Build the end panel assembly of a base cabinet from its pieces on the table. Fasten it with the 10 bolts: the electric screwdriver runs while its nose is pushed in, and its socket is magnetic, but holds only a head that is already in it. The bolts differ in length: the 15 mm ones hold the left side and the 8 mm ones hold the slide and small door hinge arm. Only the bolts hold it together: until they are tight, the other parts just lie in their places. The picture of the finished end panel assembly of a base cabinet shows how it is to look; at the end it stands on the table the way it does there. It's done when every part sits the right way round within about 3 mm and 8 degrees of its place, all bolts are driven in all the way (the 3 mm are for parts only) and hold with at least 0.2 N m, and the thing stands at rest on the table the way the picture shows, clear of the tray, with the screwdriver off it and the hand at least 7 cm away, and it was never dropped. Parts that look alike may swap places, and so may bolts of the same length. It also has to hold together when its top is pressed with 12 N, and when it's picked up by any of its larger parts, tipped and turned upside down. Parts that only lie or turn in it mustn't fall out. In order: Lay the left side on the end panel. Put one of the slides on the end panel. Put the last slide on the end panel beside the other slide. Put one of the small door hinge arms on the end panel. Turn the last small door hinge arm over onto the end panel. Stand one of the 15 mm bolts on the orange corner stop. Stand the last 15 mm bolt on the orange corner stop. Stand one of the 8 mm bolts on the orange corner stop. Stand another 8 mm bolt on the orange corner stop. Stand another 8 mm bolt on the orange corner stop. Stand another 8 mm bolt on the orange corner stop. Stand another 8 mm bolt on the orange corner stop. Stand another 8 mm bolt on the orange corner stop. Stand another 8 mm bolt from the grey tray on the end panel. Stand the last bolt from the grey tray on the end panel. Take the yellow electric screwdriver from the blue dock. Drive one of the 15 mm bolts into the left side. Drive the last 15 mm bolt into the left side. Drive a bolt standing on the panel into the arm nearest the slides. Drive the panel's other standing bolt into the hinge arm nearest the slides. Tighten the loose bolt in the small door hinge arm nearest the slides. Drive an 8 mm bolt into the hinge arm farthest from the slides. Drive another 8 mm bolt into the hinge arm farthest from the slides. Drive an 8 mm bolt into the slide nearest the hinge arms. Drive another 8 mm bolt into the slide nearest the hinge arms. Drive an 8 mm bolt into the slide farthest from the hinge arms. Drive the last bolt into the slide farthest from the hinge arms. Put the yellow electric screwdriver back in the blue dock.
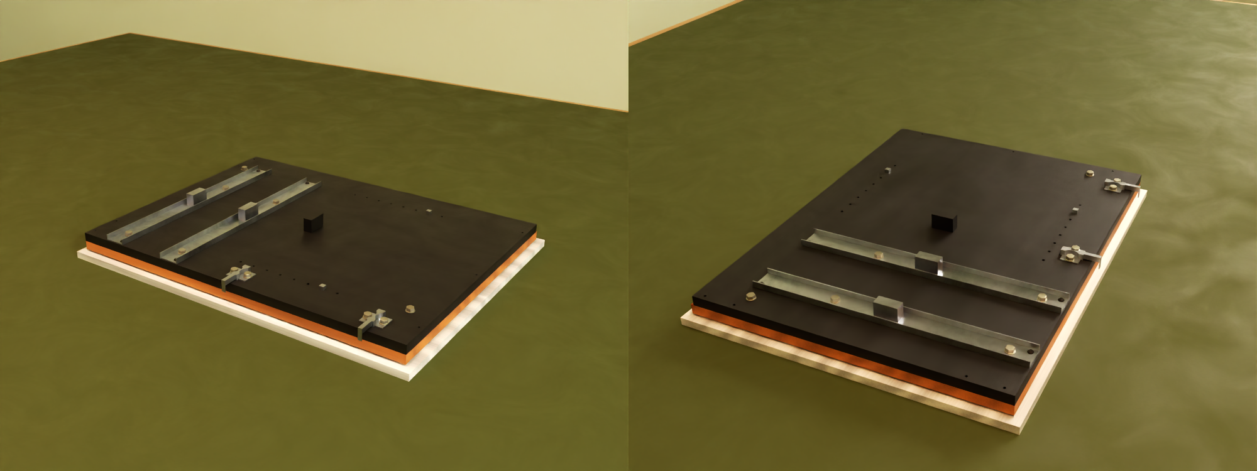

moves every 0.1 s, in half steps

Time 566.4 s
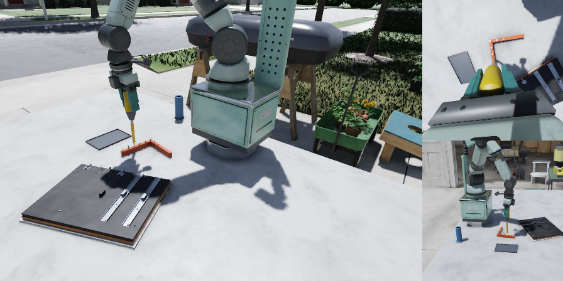C528 R433588465508599510572501431040e463461485

R500500500
hold
R500498500
hold
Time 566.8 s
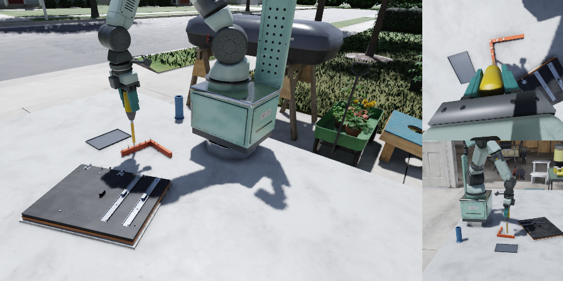C528 R433588465508599510572501431040e463461485

hold
hold
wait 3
R500496500
R500494500
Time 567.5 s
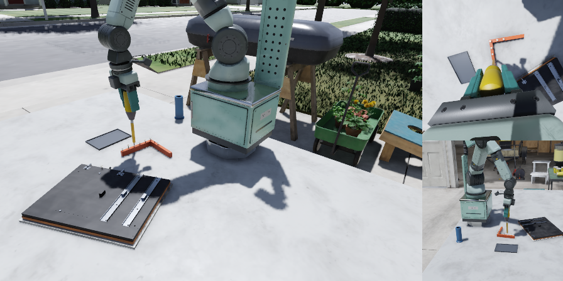C528 R433588465508599510572501431040e463461485

hold
hold
hold
hold
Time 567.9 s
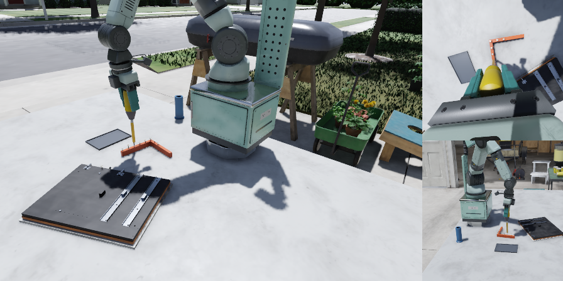C528 R433588465508599510572501431040e463460485

hold
hold
R500498500500496500500
R498498500500484498500
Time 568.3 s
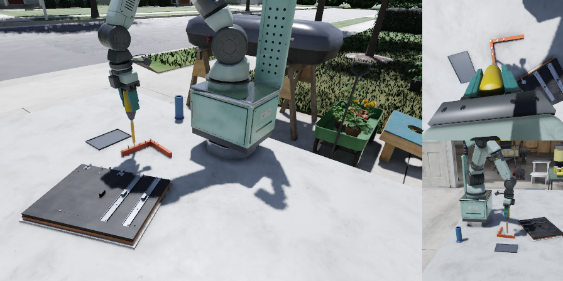C528 R433588465508599510574501433040e463460485

R496498500500476496500e498502496
R496498500500480498500
hold
hold
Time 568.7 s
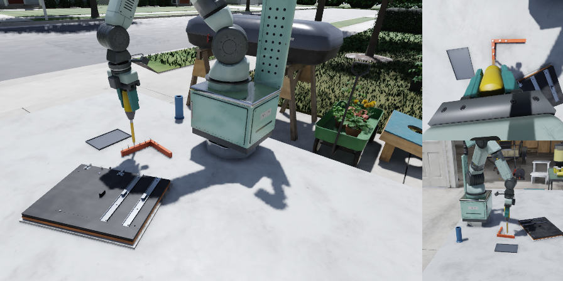C528 R432588465508599511581500441040e463461485

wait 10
R500500500
hold
hold
hold
R500500500
hold
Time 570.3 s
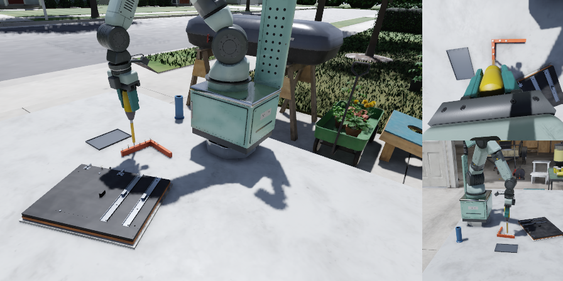C528 R432588465508599511581500441040e463461484

hold
hold
R500500500
hold
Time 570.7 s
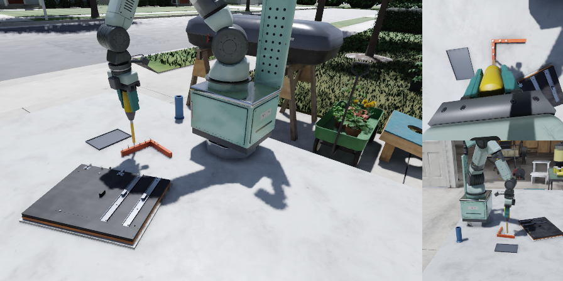C528 R432588465508599511581500441040e463461484

R500498500
hold
hold
hold
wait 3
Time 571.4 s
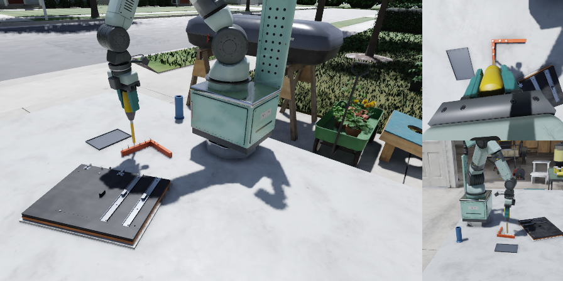C528 R432588465508599511581500441040e463461484

R500496500
R500494500
hold
hold
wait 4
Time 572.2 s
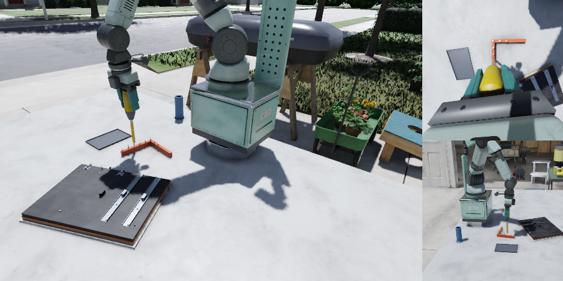C528 R432588465508599511581500441040e463461484

R500498500500494500500
R498496500500480500500
R496496500502474498500e500500492
R498498498502480498500
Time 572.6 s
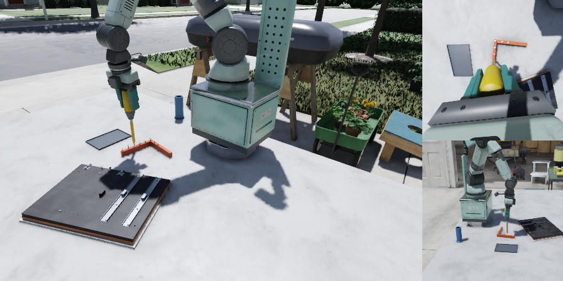C528 R432588465507599512587500451040e463461484

hold
hold
hold
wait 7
R502498500500500502500
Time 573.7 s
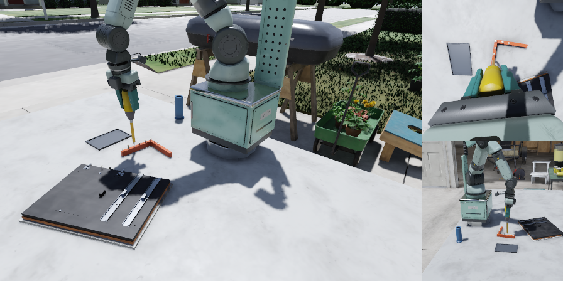C528 R432588465507599513589500455040e463461483

R504498500500500504500
hold
hold
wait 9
R500500500
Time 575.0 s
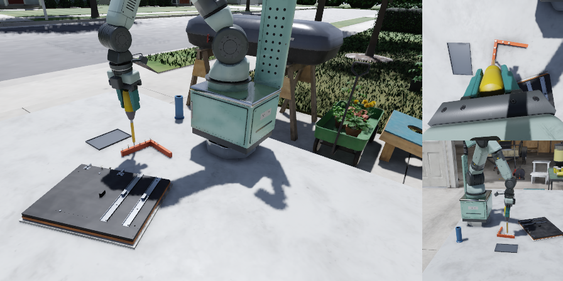C528 R432588465505599513589501455040e464460483

hold
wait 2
R500500500
hold
R500500500
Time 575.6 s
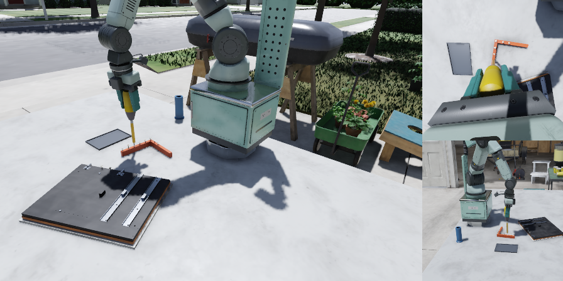C528 R432588465505599513589501455040e463460483

hold
R500500500
hold
R500498500
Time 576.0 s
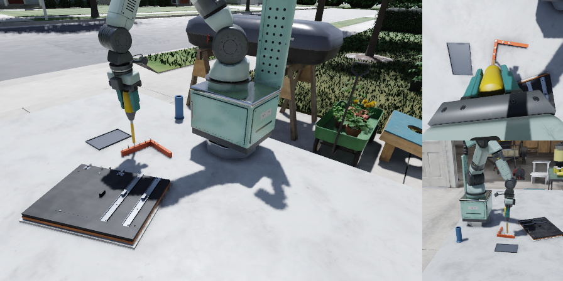C528 R432588465505599513589501455040e463460483

hold
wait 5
R500496500
hold
R498494498500498500500
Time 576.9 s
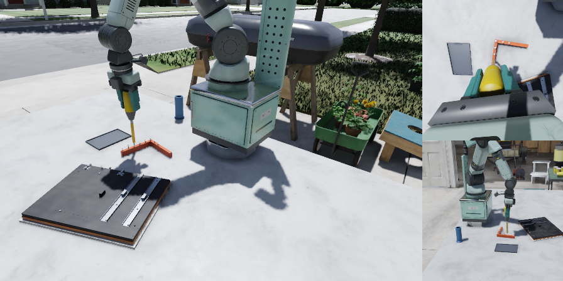C528 R432588465505599513589501455040e464460483

R498490498500496500500
R496486496500488500500
R494482494500480500500
R494484494500482500500
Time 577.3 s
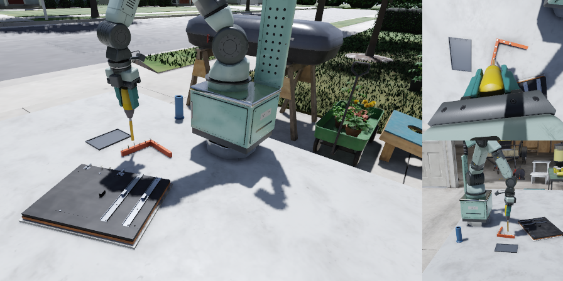C528 R431585464504599513593501464040e465459483

R496488496500486500500
R498492498500492500500
hold
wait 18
R500500500
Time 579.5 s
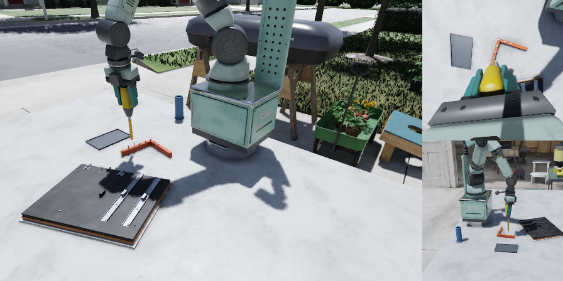C528 R431584464503599513595501469040e466459484

R502510504
R504518508500498498500
R504518510
hold
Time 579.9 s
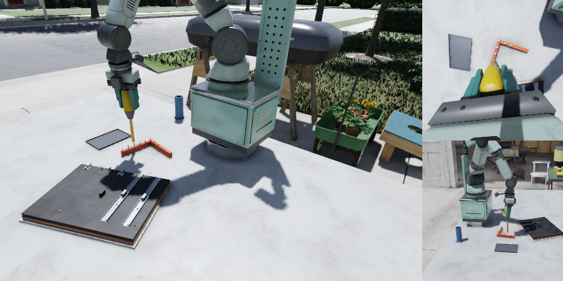C528 R431587465504599513595500469040e464460484

hold
hold
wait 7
R498498502498500498500
R496498504496500496500
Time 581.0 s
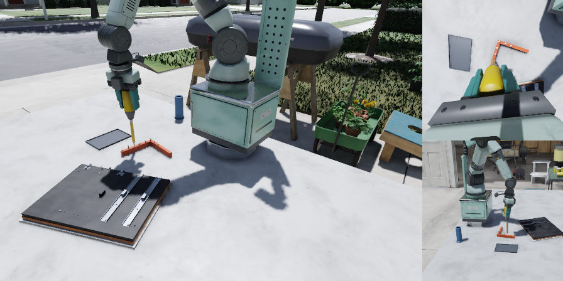C528 R431588465505599513595499469040e463460484

hold
hold
hold
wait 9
R500500500
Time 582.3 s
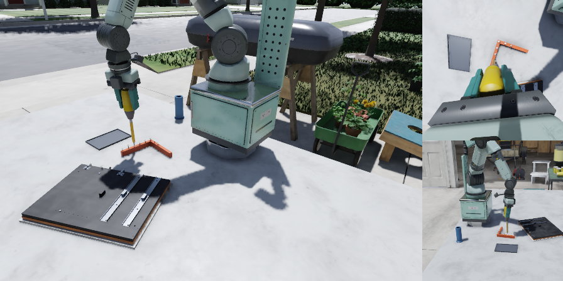C528 R431588466506599512595498469040e463461485

hold
hold
R500500500
hold
hold
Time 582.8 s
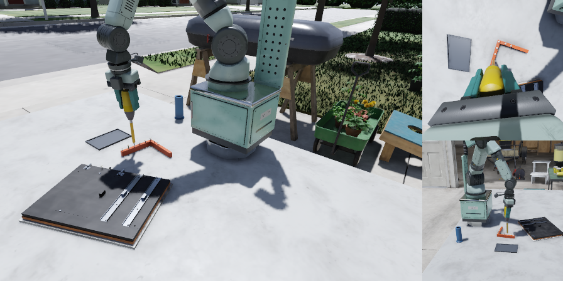C528 R431588466506599512595498469040e463461485

hold
R500500500
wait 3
R500500500
hold
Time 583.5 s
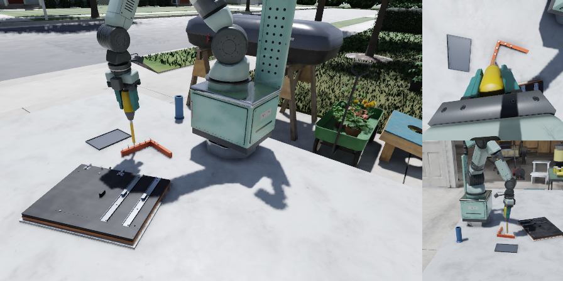C528 R431588466506599512595498469040e462461485

R500498500
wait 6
R500496500
R500494500
R500494500
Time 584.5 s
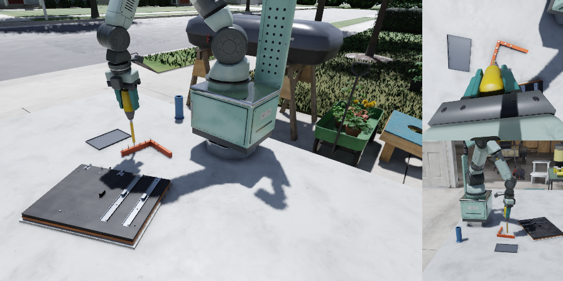C528 R431588466506599512595498469040e463461485

hold
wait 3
R500498500500498500500
R500498498502488500500
R500498496502474502500
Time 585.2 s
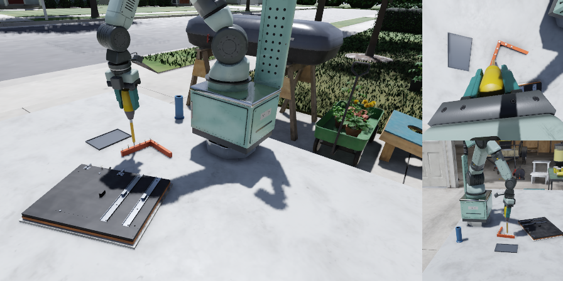C528 R431588465505599513597498475040e463461485

R500498496502472502500
Re505496488
hold
hold
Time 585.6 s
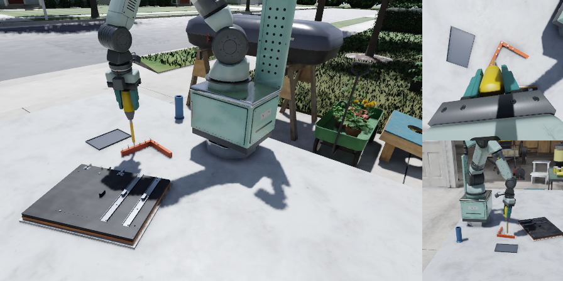C528 R431588465503599514599499485040e464460483

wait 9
R500500500
hold
hold
hold
R500500500
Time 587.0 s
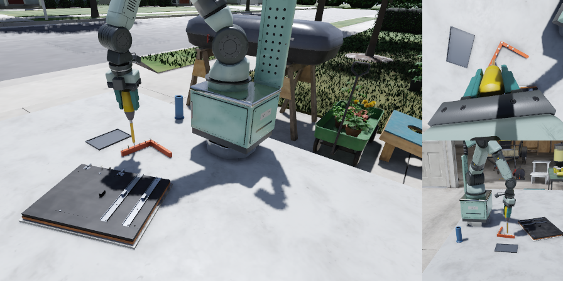C528 R431588465503599514599499485040e463460483

hold
R500500500
hold
hold
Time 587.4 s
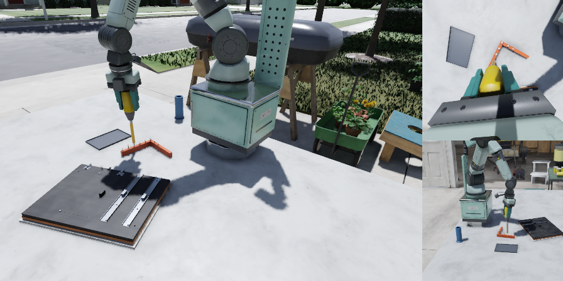C528 R431588465503599514599499485040e463461483

R500500500
hold
R500498500
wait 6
R500496500
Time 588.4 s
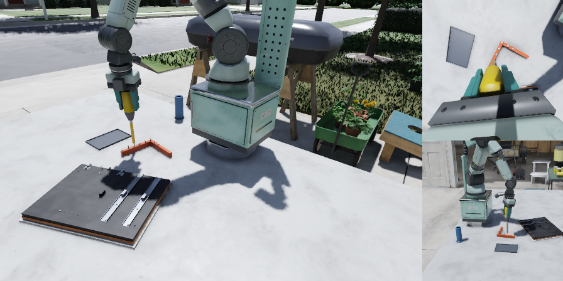C528 R431588465503599514599499485040e463461483

R500494500
hold
hold
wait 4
R500498500500492500500
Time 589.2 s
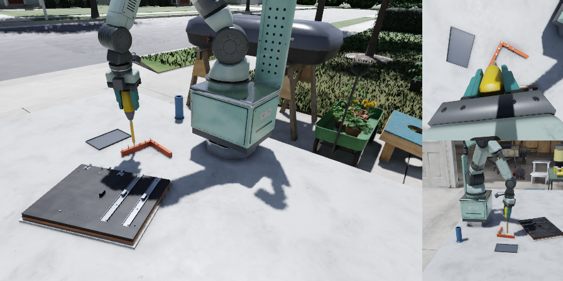C528 R431588465503599514599499486040e463460483

R502496500500478502500
R502496500500476502500
R500498500500486500500
hold
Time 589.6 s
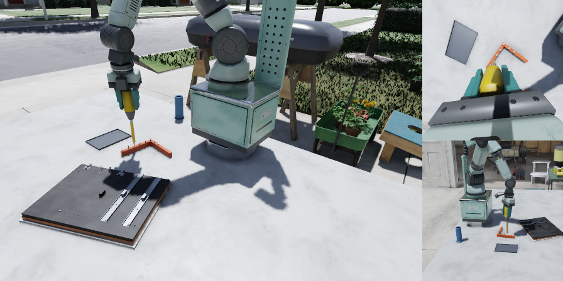C528 R431588465501599514600499499040e464460483

hold
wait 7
R502498502498500502500
R504498504498500504500
R502498504498500502500
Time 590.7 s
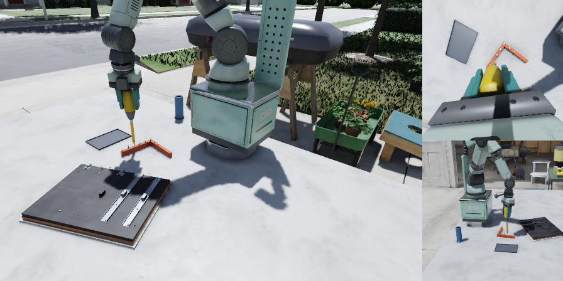C528 R431588466499599513600501499040e465459484

hold
hold
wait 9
R500498498
Re502498490
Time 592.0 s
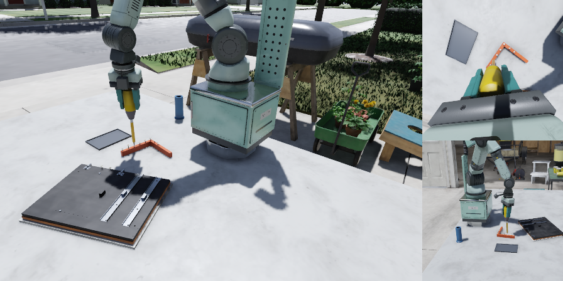C528 R431588466499599512600501499040e465459484

hold
hold
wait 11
R500500500
hold
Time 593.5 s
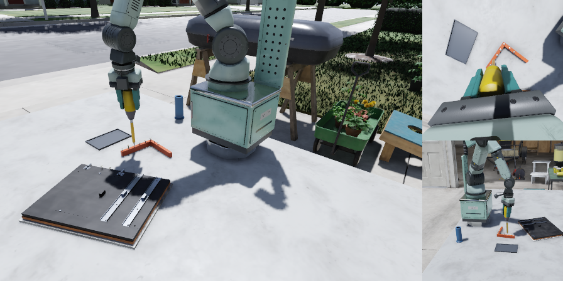C528 R431588466499599512600501499040e465459483

R500500500
hold
R500500500
hold
hold
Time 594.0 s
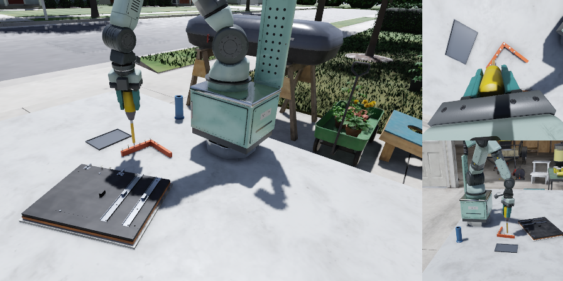C528 R431588466499599512600501499040e465459483

R500500500
hold
hold
hold
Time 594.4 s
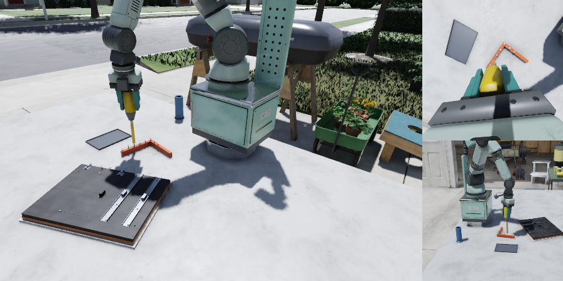C528 R431589466499599512600501499040e465460483

R500500500
hold
R500500500
R500498500
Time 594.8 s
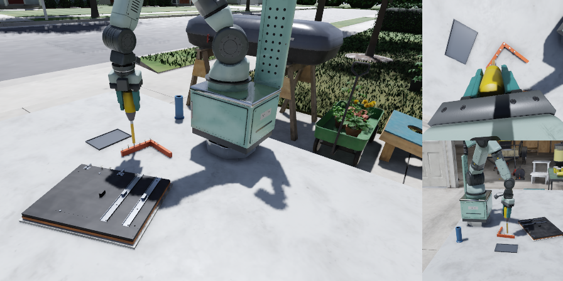C528 R431589466499599512600501499040e464460482

hold
hold
hold
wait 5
R500496500
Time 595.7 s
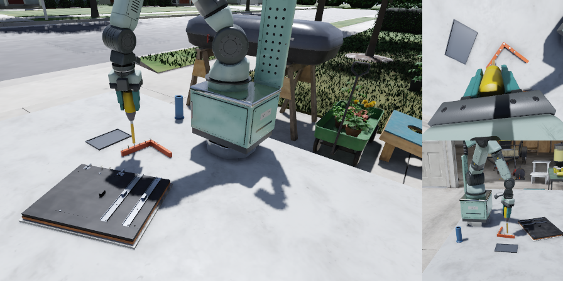C528 R431589466499599512600501499040e464460482

R498492500
R498488500
R498480498
R496472496
